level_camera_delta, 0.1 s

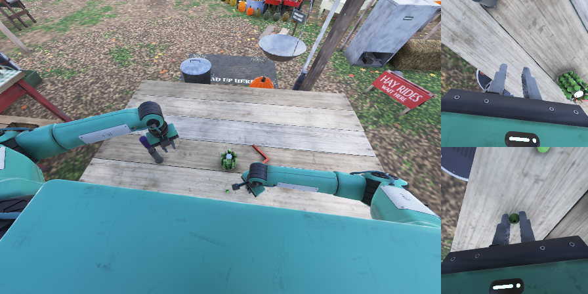R 146 751 213, 0 100 0, -52 0 85, 17. L -231 570 349, 0 100 0, 88 0 48, 27. Base. Camera 792, 0 85 53, 100 0 0

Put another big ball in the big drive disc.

R492462511500500500484 L500500500 B500500500
